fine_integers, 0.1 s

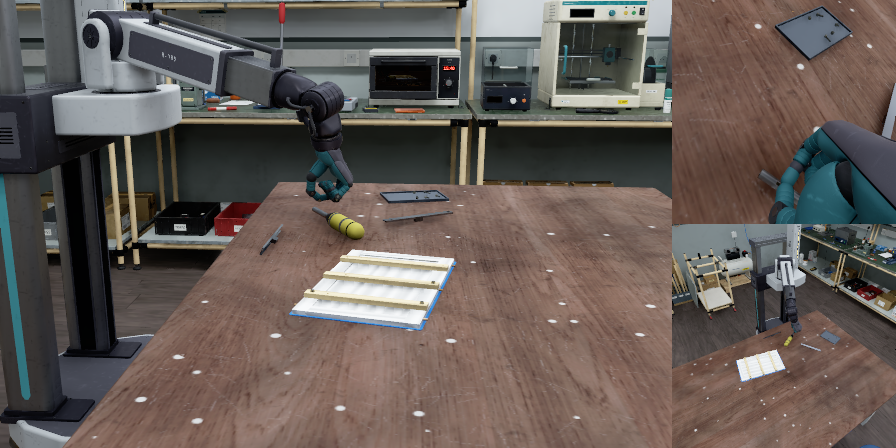R 530 -216 796, -48 -7 -87, 75 49 -45, 0, tips 18 43 103, 20 54 102, 7 33 72, -8 29 66, -17 31 58. Base. Camera 702 -1751 1165, -8 96 -26, 100 8 0
52998,-21620,79648,-13425,-23478,4314,0,1800,4296,10278,1960,5402,10234,685,3252,7208,-823,2887,6557,-1698,3097,5811,0,0,0

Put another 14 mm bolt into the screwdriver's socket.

53012,-21726,79477,-13552,-23381,4360,0,1806,4547,10145,2001,5120,10067,681,3272,7210,-871,2895,6419,-1597,3110,5939,0,-2,-1
